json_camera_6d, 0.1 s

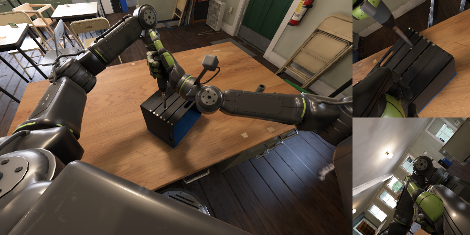R -107 -155 359, -100 -6 -8, 2 -89 46, 0, tips 64 95 80, 22 34 63, 6 32 58, -12 29 54, -28 42 70. L -85 -165 584, -19 38 90, -63 -75 19, 2, tips 17 -34 106, 18 -60 108, 6 -43 74, -10 -40 66, -22 -39 59. Base. Camera 610, 0 -59 -81
{"right": {"position": [-0.107, -0.155, 0.359], "rotation": [0.097, -0.454, -0.886, 0.019, -0.889, 0.458], "gripper": 0.000, "thumb": [0.064, 0.095, 0.080], "index": [0.022, 0.034, 0.063], "middle": [0.006, 0.032, 0.058], "ring": [-0.012, 0.029, 0.054], "little": [-0.028, 0.042, 0.070]}, "left": {"position": [-0.085, -0.165, 0.584], "rotation": [-0.751, 0.533, -0.389, -0.631, -0.754, 0.185], "gripper": 0.002, "thumb": [0.017, -0.034, 0.106], "index": [0.018, -0.060, 0.108], "middle": [0.006, -0.043, 0.074], "ring": [-0.010, -0.040, 0.066], "little": [-0.022, -0.039, 0.059]}, "base": [0.000, 0.000, 0.000]}

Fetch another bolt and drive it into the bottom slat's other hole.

{"right": {"position": [-0.111, -0.151, 0.362], "rotation": [0.093, -0.454, -0.886, 0.019, -0.889, 0.458], "gripper": 0.000, "thumb": [0.064, 0.095, 0.080], "index": [0.022, 0.036, 0.062], "middle": [0.005, 0.035, 0.056], "ring": [-0.012, 0.032, 0.050], "little": [-0.028, 0.041, 0.068]}, "left": {"position": [-0.085, -0.165, 0.584], "rotation": [-0.751, 0.533, -0.389, -0.631, -0.754, 0.186], "gripper": 0.002, "thumb": [0.017, -0.034, 0.106], "index": [0.018, -0.060, 0.108], "middle": [0.006, -0.043, 0.074], "ring": [-0.010, -0.040, 0.066], "little": [-0.022, -0.039, 0.059]}, "base": [0.000, 0.000, 0.000]}
